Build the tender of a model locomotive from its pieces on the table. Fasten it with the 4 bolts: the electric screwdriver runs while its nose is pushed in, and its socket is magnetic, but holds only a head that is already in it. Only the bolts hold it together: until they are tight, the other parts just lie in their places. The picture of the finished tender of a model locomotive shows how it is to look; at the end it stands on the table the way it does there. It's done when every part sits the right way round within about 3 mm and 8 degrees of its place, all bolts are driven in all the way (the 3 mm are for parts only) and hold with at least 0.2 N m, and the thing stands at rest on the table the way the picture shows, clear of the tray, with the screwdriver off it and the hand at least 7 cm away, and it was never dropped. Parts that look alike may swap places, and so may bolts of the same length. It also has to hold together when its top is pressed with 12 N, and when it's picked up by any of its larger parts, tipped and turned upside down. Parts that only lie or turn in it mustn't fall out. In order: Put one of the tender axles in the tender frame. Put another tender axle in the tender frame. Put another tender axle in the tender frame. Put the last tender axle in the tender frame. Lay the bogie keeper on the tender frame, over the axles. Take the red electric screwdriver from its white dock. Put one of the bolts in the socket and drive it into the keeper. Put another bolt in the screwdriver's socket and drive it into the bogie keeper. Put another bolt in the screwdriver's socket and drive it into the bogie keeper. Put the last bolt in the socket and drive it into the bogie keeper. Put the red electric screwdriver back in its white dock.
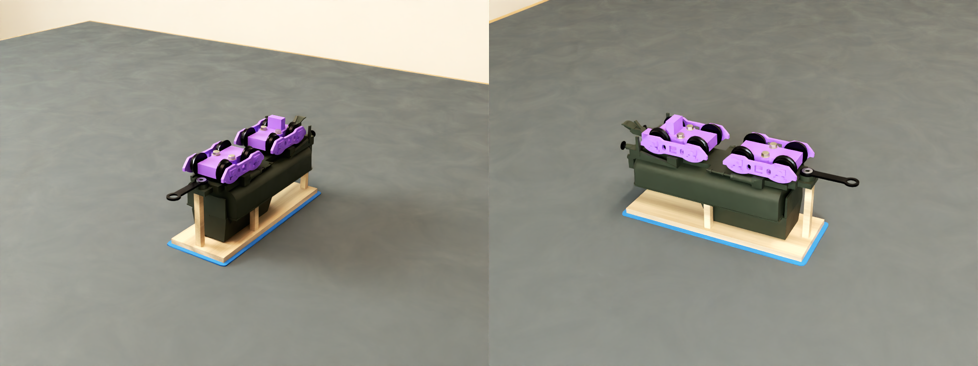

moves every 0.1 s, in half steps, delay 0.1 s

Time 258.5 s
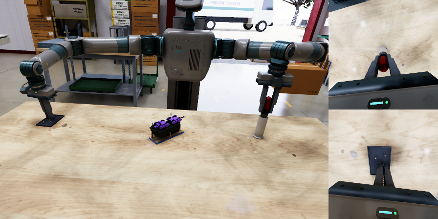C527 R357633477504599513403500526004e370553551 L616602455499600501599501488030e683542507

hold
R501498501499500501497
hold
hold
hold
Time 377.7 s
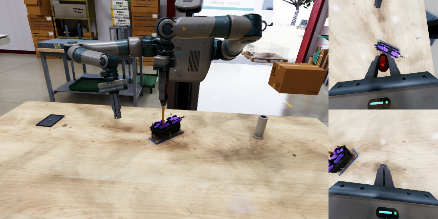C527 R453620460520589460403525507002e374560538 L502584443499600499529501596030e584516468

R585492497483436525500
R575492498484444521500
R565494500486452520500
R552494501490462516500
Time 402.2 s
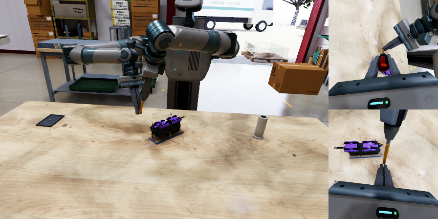C527 R474611455522588459412500453002e383558518 L483580440476588541500458591030e562531467

L503500503511458480500
L501500504511458480500
L501500504510458479500
L504498504510458479500
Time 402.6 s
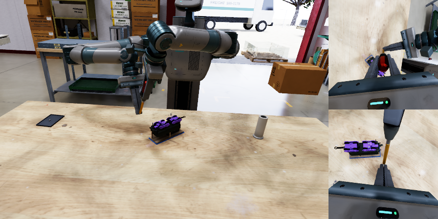C527 R474611455522588459412500453002e383558518 L483580439477588541471453584030e562530468

L504498504508458480500e492496506
Re500498500 L503500503510458482500
L503500503511458480500
L503498503511456480500
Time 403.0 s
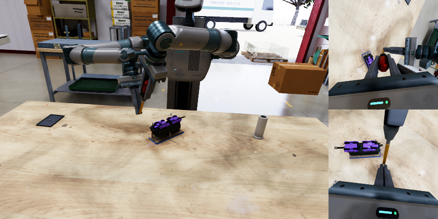C527 R475611455522588458412500453002e383557518 L483580439477588541445453570030e562529468

L501498504508464483500
L503498503501488496500
L503498503496514507500
L504498501496520510500
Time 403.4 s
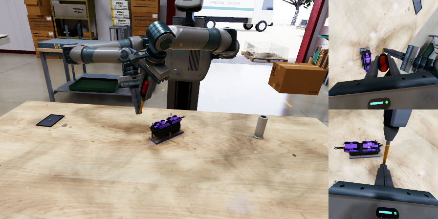C527 R474611455522588458412500453000e383557518 L482580440477589540431456558030e562529468

hold
hold
hold
L504496504499500501500
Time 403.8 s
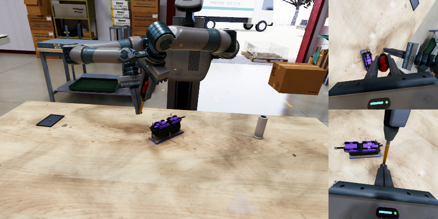C527 R474611455522588458412500453002e383557518 L483580439477588541437454563030e561530468

hold
hold
hold
hold
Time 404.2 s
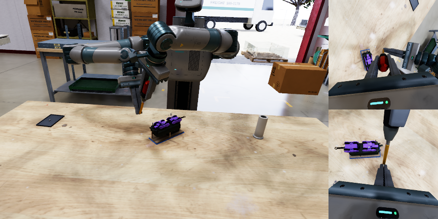C527 R475611455522588458412500453002e383557518 L483580439476588541438454563030e562529468

hold
hold
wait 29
R501500501500500500514
R503500503500500500506
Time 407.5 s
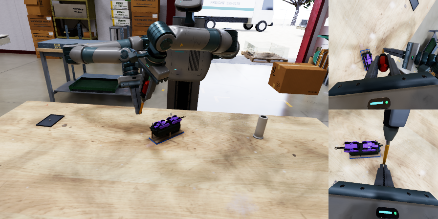C527 R475611455522588458412500453013e383557518 L483580439477588541438454563030e562529468

R503500503500500500496
hold
R503502506
R500508508
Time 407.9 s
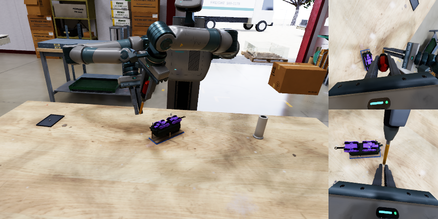C527 R475611455522588458412500453008e383557518 L483580439477588540438454564030e562529468

R493516518 L507486501
R482522533 L516470501
R463522540501502501500 L528462508493500496500
R444518537504504501500 L545468523484500490500e561450496
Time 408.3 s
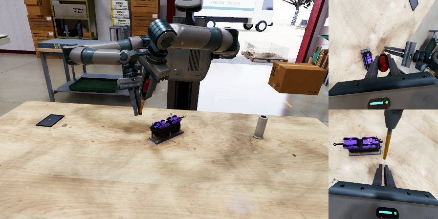C527 R471615460522588458412500453008e380559523 L484577439477589540437455564030e564527468

R427514531507506501500 L559478537476500487500
R410510526511508500500 L575488547470500485500
R394508519513510501500 L585490554465500482500e599422514
R383504516516514501500 L588492556463500480500
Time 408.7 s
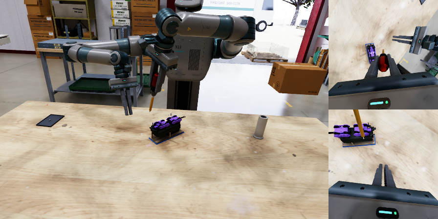C527 R456617464520591463410502457008e374557538 L496575446486596523434473570030e582515468

R377500516517516503500 L584492558465500479500
R374500513518516504500 L575496552470500482500
R373506509518516504500 L567502544476500484500e540446525
R374512507518516504500 L551512531484500490500
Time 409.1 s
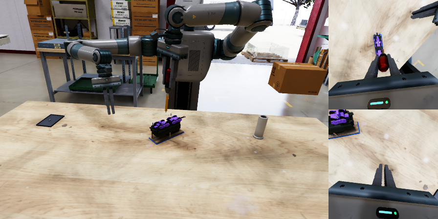C527 R434618466516594471406505467008e370556551 L509575455497600503432496573030e594502473

R374512507517516506505 L534518523
R374508510517516506500 L518522513
R376504512517516506497 L508522506
R376504514516516507500 L506516503
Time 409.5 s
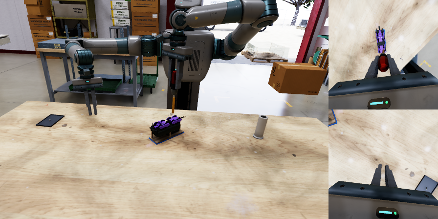C527 R412620467511597480403506476011e369555558 L513579458499600500432500573030e597501473

R376506517516516507500 L503506503
R374506516516516507500
R374504513516516507500
R374506510514518508500
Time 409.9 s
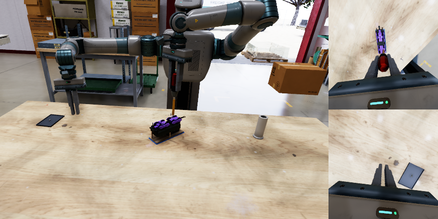C527 R389622469507599489401505486011e369554560 L513580458499600500432500573030e597501473

R377508513514518508500e501496484
R385508513514516508500
R395506512511514508500
R414512510510510507500
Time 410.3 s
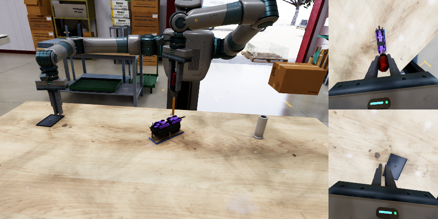C527 R368623471502600497400502497011e369554558 L513580458499600500432500573030e597501473

R431518507506506506500
R456524504
R479528501
R494522503500500503500
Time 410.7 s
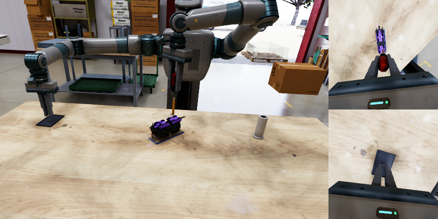C527 R359628472501600500400501499011e369555556 L513580458499600500432500573030e597501473

R501512501
hold
hold
hold
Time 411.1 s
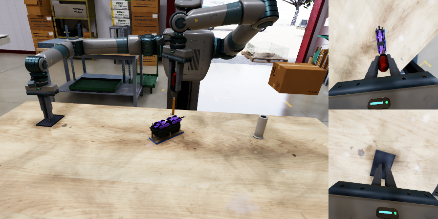C527 R359630472500600500400500499011e369555556 L513580458499600500432500573030e597501473

hold
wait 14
R501500501500502500500
R501502501
R503506503500502500500
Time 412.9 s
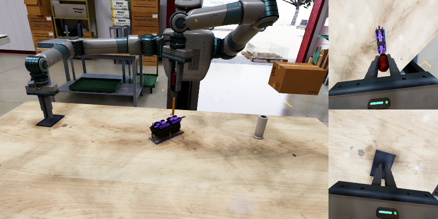C527 R358630472500600500400500500011e369556556 L513580458499600500432500573030e597501473

R503506503500502500500
R503506503
R503506503500502500500
R503506500
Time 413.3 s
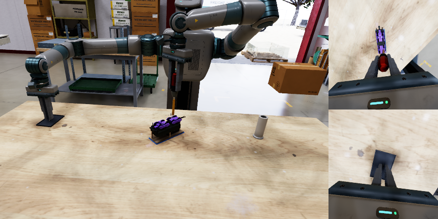C527 R359631472500600500400500501011e369556556 L513580458499600500432500573030e597501473

R503506500
R501506499
R501504501
R501502501
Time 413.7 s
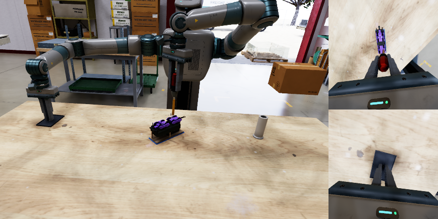C527 R359633472500600500400500501011e369556556 L513580458499600500432500573030e597501473

R501502501
R501502501
R501504501
R501506501
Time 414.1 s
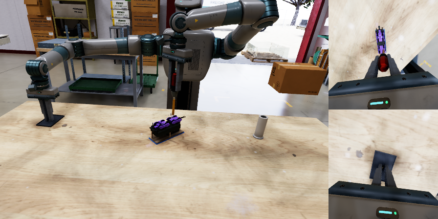C527 R359634472500600500400500501011e369556556 L513580458499600500432500573030e597501473

R501498501
hold
hold
hold
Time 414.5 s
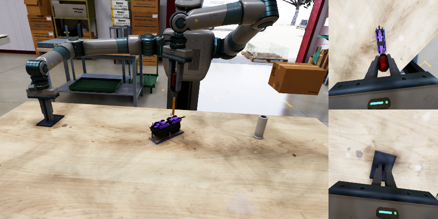C527 R359634472500600500400500501011e369556556 L513580458499600500432500573030e597501473

hold
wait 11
R501498501500500500497
R501498501500500500507
R501498501500500500497
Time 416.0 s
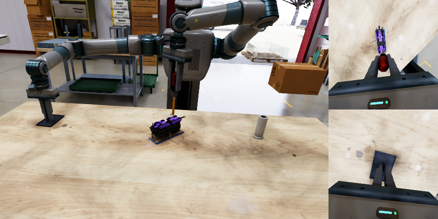C527 R359634472500600500400500501007e369556555 L513580458499600500432500573030e597501473

hold
hold
hold
hold
